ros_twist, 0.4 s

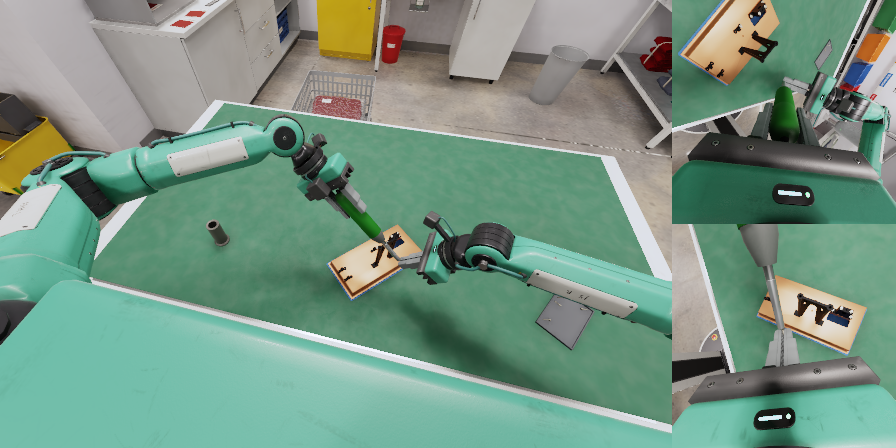R 467 -74 165, 12 59 -80, 98 -21 0, 2. L 496 67 297, -13 -69 -71, 0 -72 70, 33. Base. Camera 126 17 773, 56 13 -82, 23 -97 0

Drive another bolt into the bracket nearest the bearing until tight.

right_twist: {linear: {x: -0.002, y: 0.008, z: 0.008}, angular: {x: 0.00, y: 0.00, z: 0.00}}
right_gripper: {position: 0.000}
left_twist: {linear: {x: 0.000, y: 0.000, z: 0.000}, angular: {x: 0.00, y: 0.00, z: 0.00}}
left_gripper: {position: 0.023}
cmd_vel: {linear: {x: 0.000, y: 0.000}, angular: {z: 0.000}}
